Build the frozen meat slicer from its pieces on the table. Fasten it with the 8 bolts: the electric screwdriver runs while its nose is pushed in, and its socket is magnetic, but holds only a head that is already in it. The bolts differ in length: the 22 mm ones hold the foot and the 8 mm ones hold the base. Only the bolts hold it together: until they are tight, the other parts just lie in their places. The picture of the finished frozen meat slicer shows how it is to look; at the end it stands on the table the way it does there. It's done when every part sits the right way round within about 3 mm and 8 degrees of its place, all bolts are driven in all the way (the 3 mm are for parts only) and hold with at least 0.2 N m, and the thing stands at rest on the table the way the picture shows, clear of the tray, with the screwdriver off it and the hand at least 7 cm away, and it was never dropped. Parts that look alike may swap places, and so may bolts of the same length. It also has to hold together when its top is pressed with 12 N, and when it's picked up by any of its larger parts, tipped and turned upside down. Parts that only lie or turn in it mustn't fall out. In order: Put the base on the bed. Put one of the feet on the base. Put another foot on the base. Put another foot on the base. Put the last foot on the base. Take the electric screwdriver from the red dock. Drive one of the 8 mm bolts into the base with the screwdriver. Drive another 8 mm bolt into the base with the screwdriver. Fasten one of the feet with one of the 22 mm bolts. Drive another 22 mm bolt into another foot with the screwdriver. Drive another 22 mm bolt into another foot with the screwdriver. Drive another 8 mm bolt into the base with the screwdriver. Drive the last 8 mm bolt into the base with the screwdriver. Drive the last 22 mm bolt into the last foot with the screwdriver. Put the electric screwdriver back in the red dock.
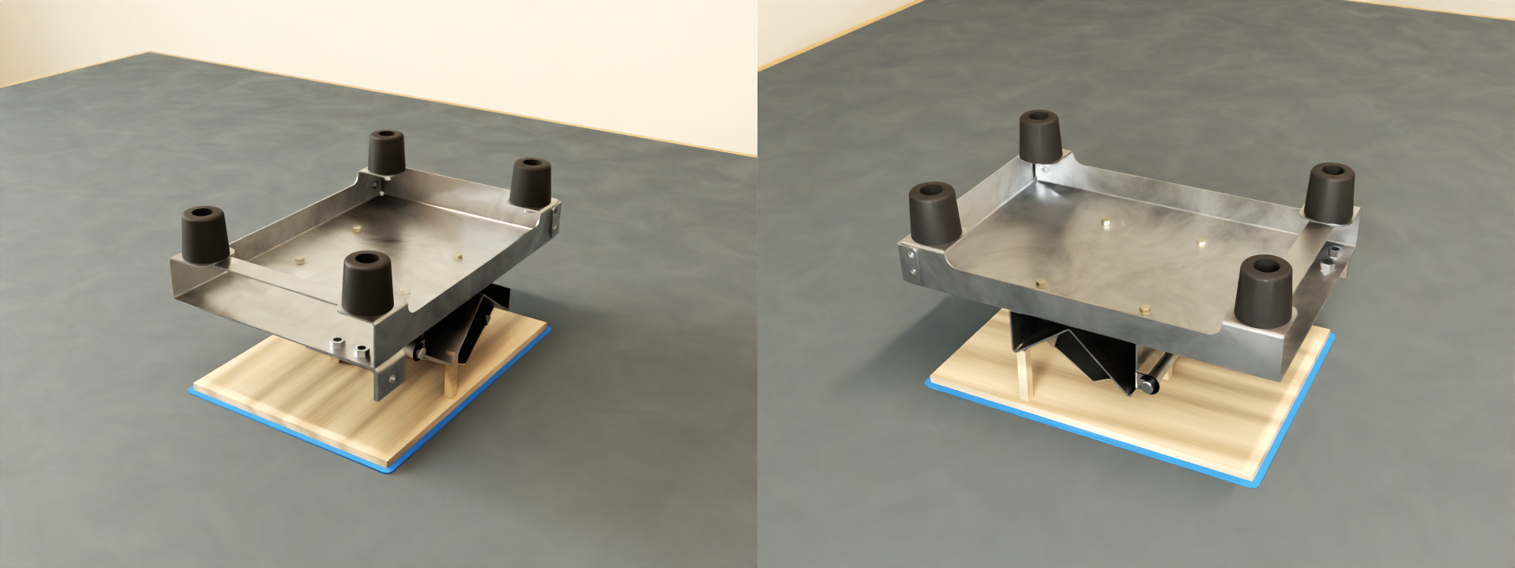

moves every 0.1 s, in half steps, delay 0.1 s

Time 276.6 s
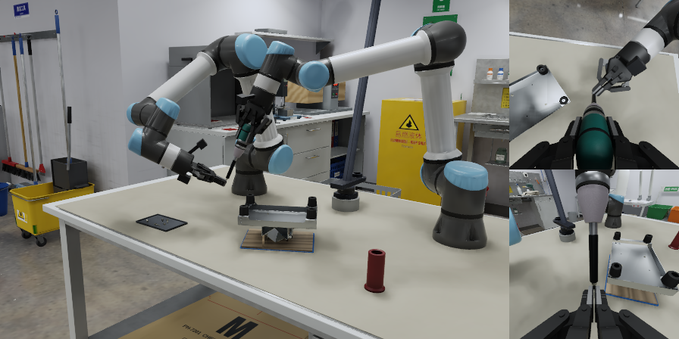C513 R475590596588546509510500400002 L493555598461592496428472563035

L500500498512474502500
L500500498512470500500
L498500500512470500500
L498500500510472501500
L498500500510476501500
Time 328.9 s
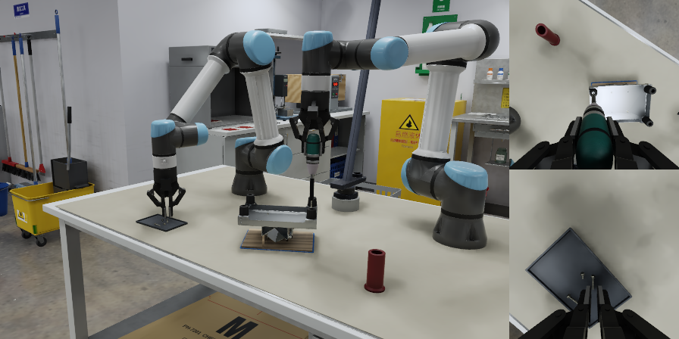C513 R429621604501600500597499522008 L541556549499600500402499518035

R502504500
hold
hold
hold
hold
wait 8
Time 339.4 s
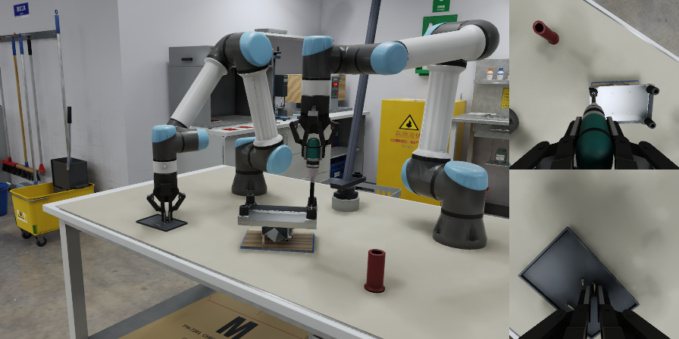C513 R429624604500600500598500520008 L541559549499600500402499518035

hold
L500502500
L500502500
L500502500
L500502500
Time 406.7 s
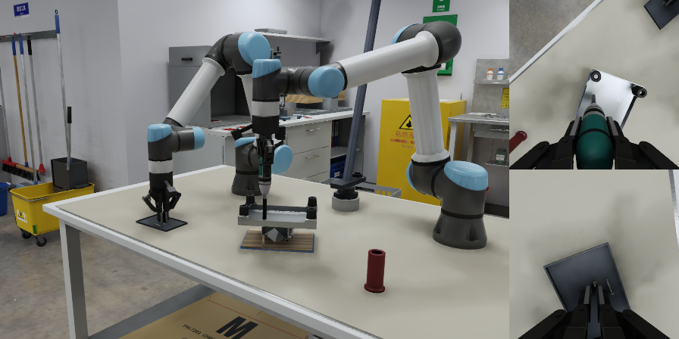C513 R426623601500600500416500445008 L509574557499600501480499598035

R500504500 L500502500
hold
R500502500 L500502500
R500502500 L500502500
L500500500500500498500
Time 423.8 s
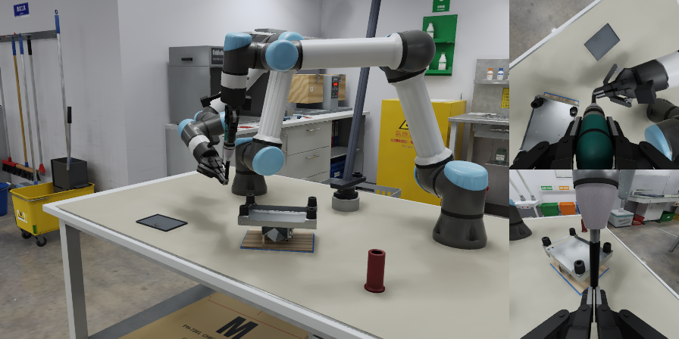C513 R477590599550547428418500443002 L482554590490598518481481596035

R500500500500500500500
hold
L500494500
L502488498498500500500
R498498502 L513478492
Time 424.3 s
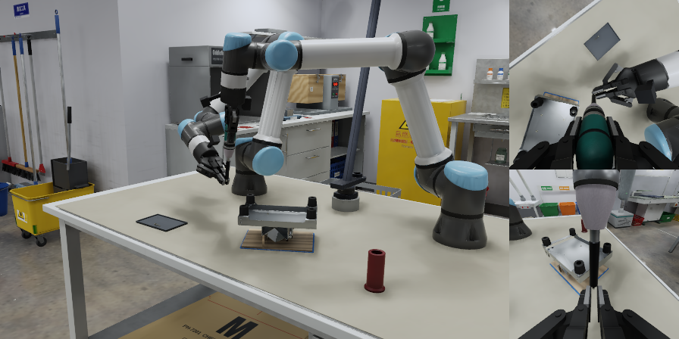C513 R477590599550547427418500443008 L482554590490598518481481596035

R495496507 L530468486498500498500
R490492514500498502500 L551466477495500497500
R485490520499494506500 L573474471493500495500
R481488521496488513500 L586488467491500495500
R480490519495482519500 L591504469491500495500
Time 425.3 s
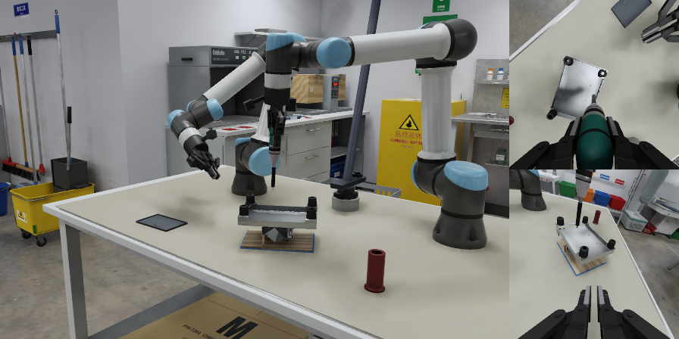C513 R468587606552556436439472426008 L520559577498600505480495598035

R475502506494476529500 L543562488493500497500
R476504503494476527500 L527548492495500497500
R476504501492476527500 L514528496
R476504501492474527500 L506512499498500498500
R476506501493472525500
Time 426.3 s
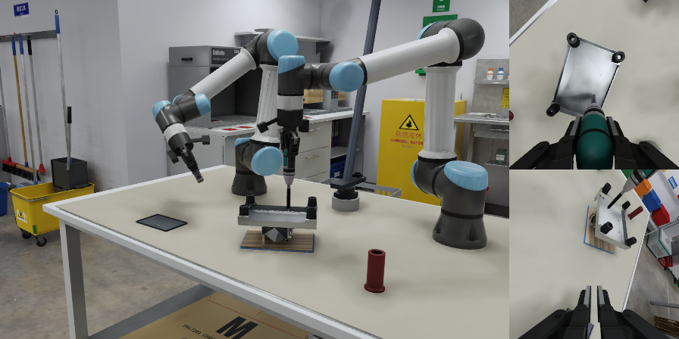C513 R455590606549573451501444417008 L527571575500600501480499598035

R477508495493472523500
R479508495493472523500
R479508495493472523500
R479508495493470523500
R481512493493470521500
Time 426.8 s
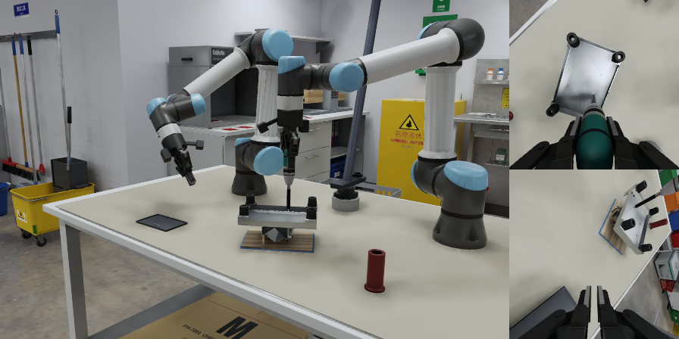C513 R449592605544580459536442427008 L527571575500600501480499598035

R481512493495470521500
R481512495495470521500
R479510495495468521500
R479512493495468519500
R479514493495468519500
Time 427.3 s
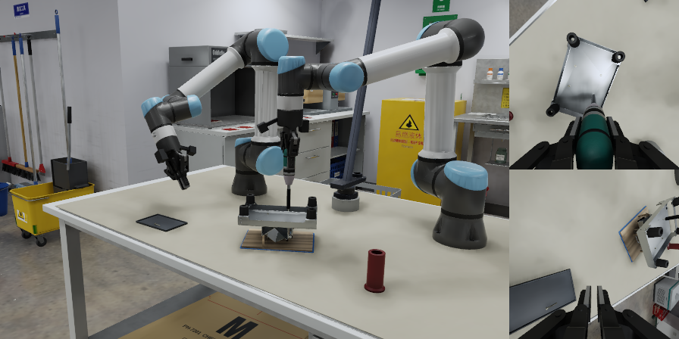C513 R443596603540586467566448445008 L527571575500600501480499598035

R479512493495468521500
R481512493495470521500
R483514492497468519500
R483516492497468519500
R482514490496468517500
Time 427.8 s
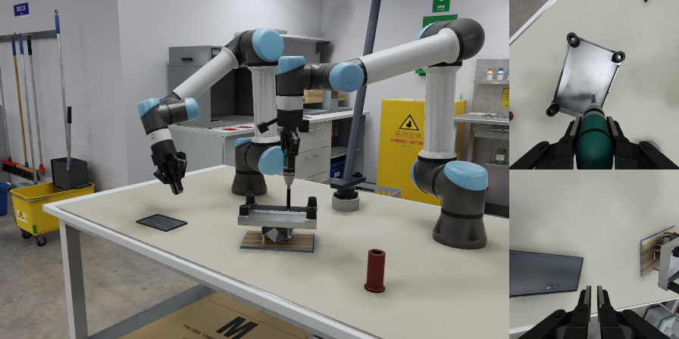C513 R438599601533591474587460471008 L527571575500600501480499598035

R483514492498466516500
R481516495498466516500
R483516492498466516500
R485518494498466516500
R485518494498466516500
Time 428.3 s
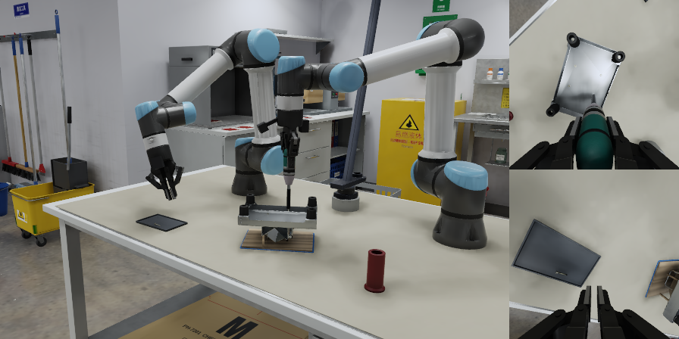C513 R433604599526595482596474502008 L527571575500600501480499598035

R483518494498466516500
R483518494500466516500
R483518494500466514500
R485520494500466514500
R487518494502466514500
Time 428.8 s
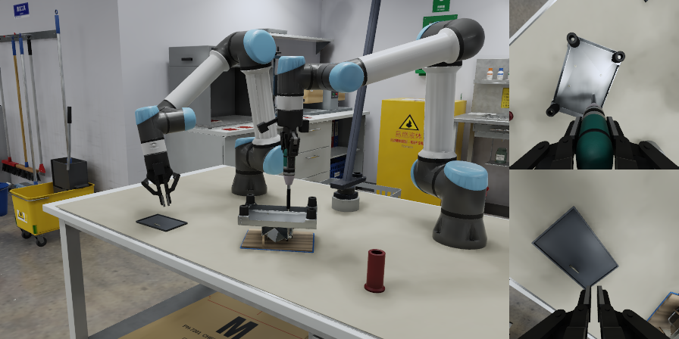C513 R429609597518598489593487534008 L527571575500600501480499598035

R487520494504464514500
R487520496504464512500
R489520495502466512500
R489520495502464512500
R490522497504464512500
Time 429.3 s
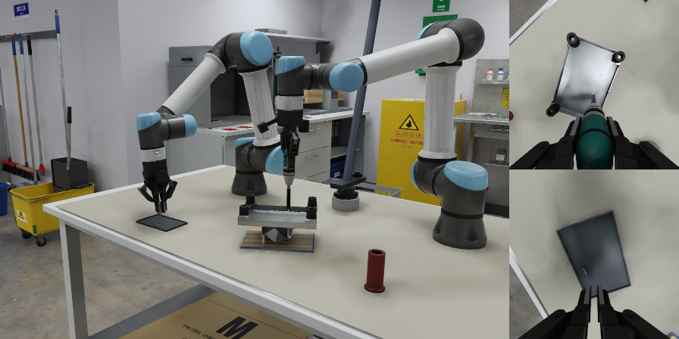C513 R426614596510599495580495560008 L527571575500600501480499598035

R490522497504466514500
R492522497504470512500
R493522497501476508500
R494520501501484506500
R498512500501492504500
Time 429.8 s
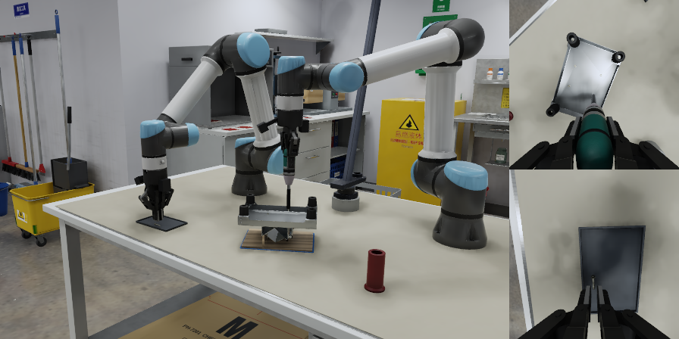C513 R423620596501600500559499581008 L527571575500600501480499598035

R500508500
hold
hold
hold
hold
hold
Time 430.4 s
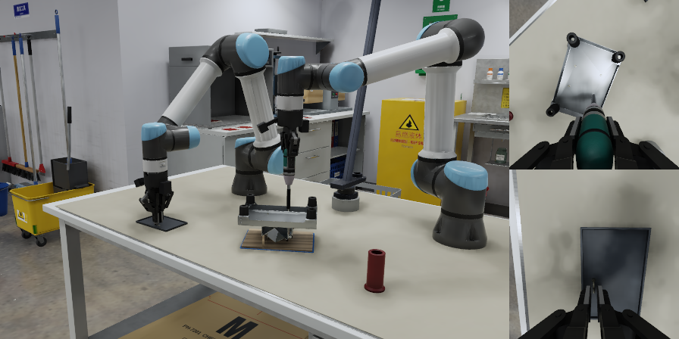C513 R423621596501600500559500581008 L527571575500600501480499598035

hold
hold
hold
hold
hold
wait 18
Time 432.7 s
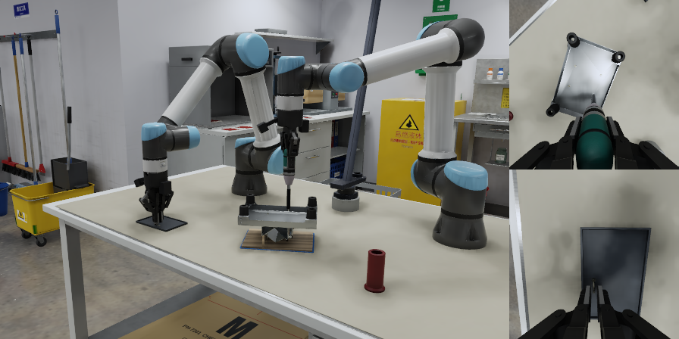C513 R423621596501600500559500581008 L527571575500600501480499598035

hold
hold
hold
hold
hold
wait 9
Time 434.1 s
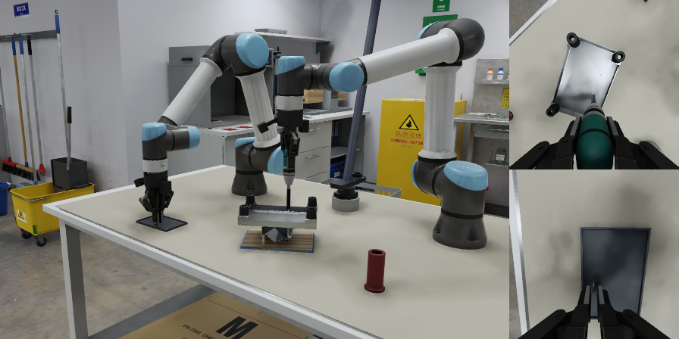C513 R423621596501600500559500581008 L527571575500600501480499598035

hold
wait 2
R500502500500498500500 L500502500
R500504500500496502500 L502508502
R500508500 L502510502
R500508498 L500508502
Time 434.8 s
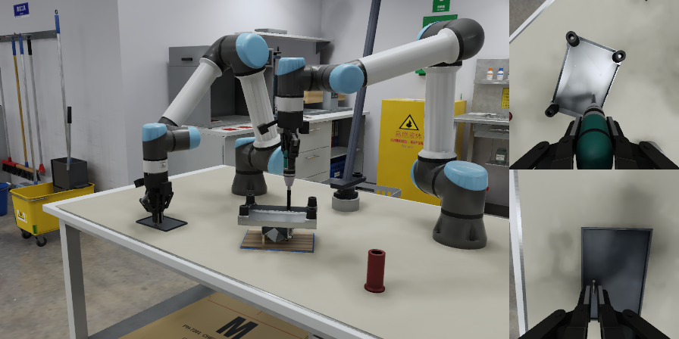C513 R423622596500600500557500582008 L527572575500600501480499598035

R502506500 L500506500
R502502500 L500504500
R500502500 L500504500
L500502500
R500502502 L500502500
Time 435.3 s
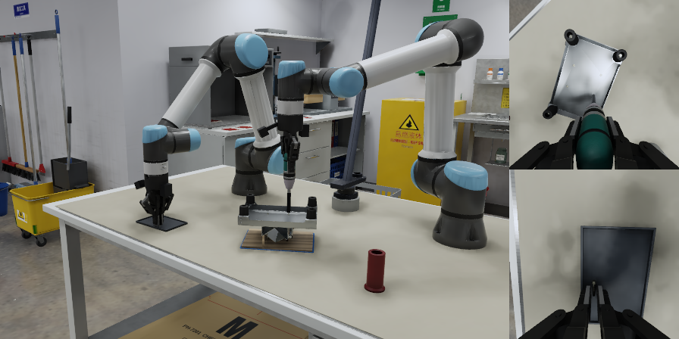C513 R423623596500600500557500582008 L527574575500600501480499598035

R502500502
R503500504 L500502500
hold
L500500500
R502502500
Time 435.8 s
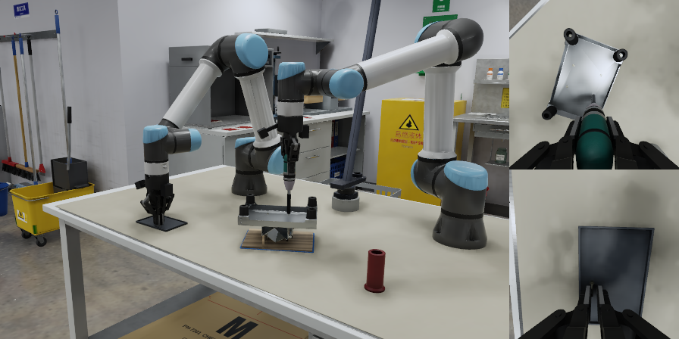C513 R424623596500600500557500582008 L527575575500600501480499598035

R502504500
hold
R500502500
R500502500
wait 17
L500500500
R500498502 L500502500
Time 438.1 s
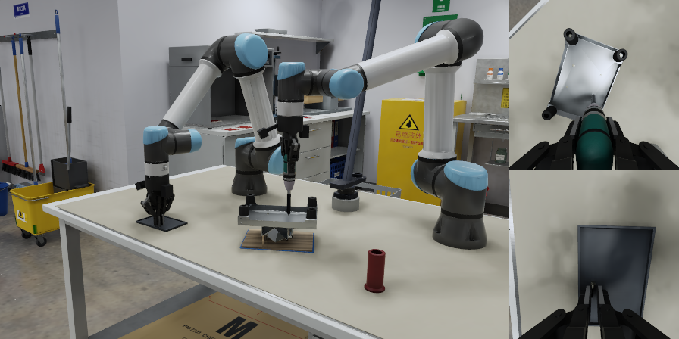C513 R424624596500600500557500582008 L527575575500600501480499598035

L502506500
R500498502 L502510500
R502500502 L502514500
L500512500
R500502500
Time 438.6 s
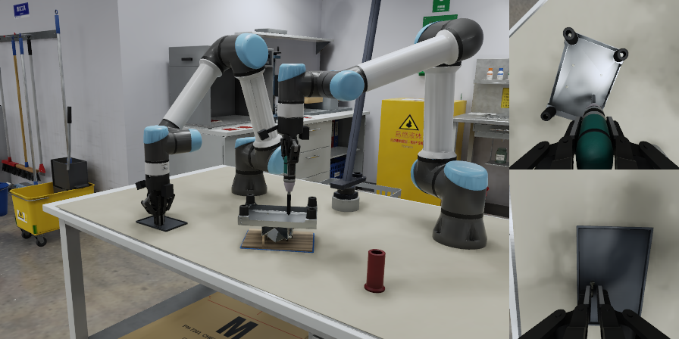C513 R424624597500600500557500582008 L527576575500600501480499598035

hold
R498502500
R500502500
R500504500 L502510500
hold
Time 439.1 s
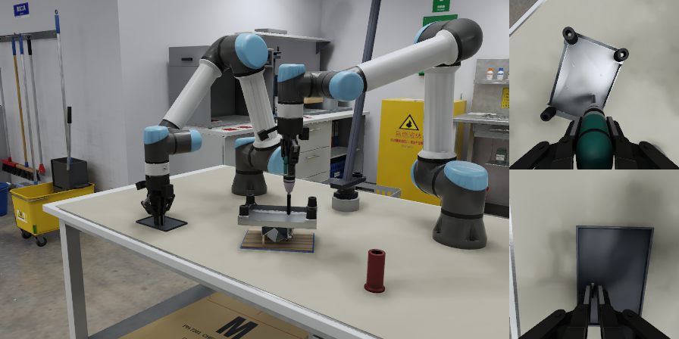C513 R424624597500600500557500582008 L527576575500600501480499598035

hold
L502510500
hold
hold
hold
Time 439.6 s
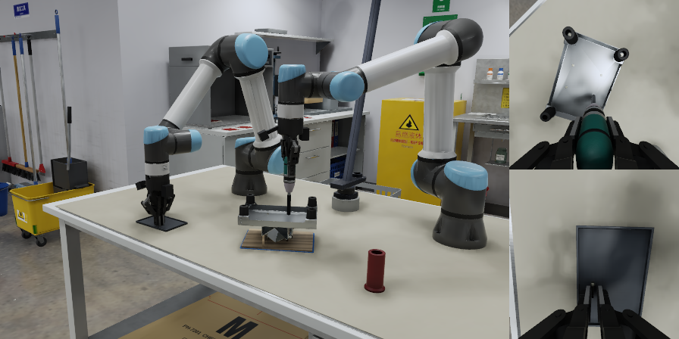C513 R424624597500600500557500582008 L527577575500600501480499598035

hold
L500508500
hold
hold
hold
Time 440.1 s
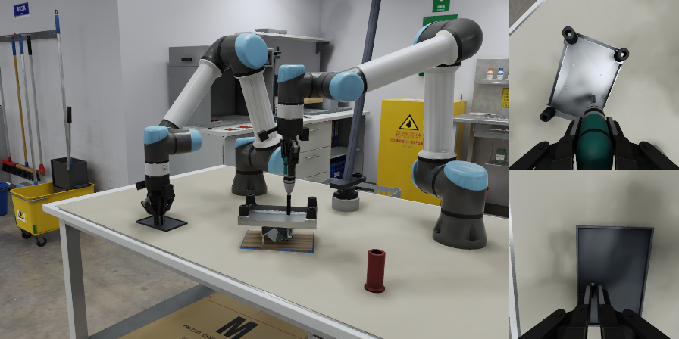C513 R424624597500600500557500582008 L527577575500600501480499598035

L502508500
hold
hold
L500508500
hold
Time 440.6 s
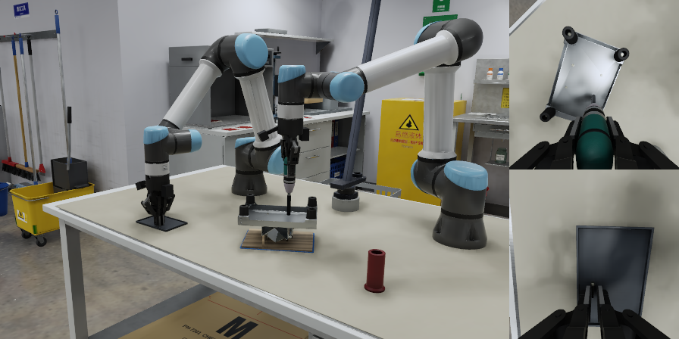C513 R424624597500600500557500582008 L527577575500600501480499598035

L500510500
hold
hold
hold
hold
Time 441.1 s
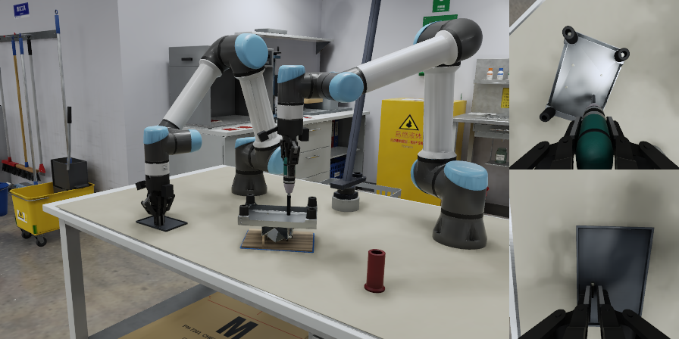C513 R424624597500600500557500582008 L527577575500600501480499598035

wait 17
R500502500 L502504500
R500498500 L502498500
R502496502 L498482500
L492464501
R500500502 L482444505
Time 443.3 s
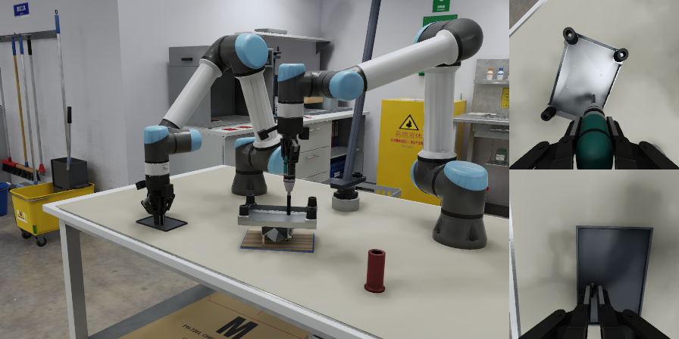C513 R424624597500600500557500582008 L527574575500600501480499598035

L471430510
R500502502 L456428516
R500502500 L441430523
R500502500 L431438524
R500502500 L427444525
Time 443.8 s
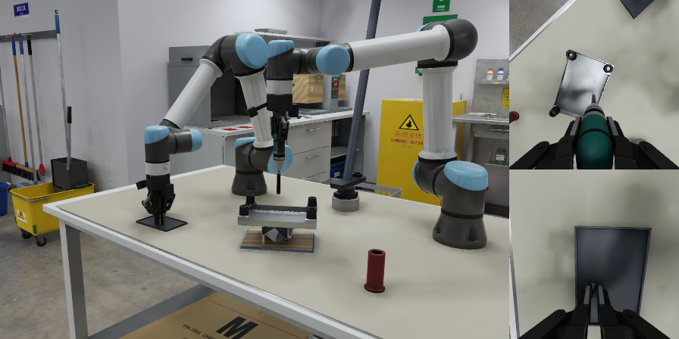C513 R424624597500600500557500582008 L516556579500600501480500598035

L423452525
L419460528
L421466527
L429470524
L444476520
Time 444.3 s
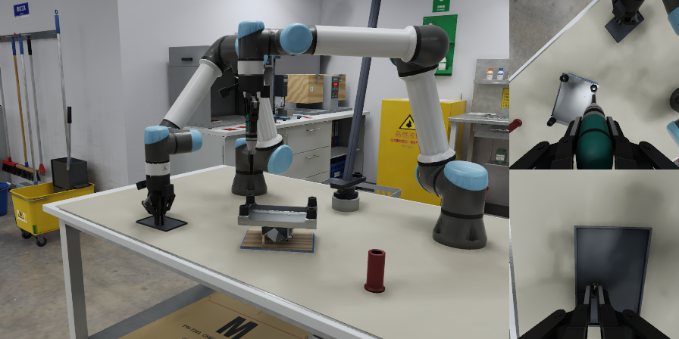C513 R424624597500600500557500582008 L495545586500600501480500598035

L462486514
L479492509
hold
L498498500
hold
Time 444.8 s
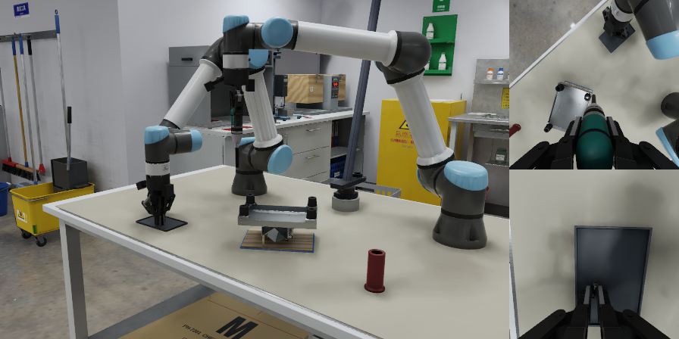C513 R424624597500600500557500582008 L488542589500600501480499598035

hold
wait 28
R500502500500500500495
hold
hold
hold
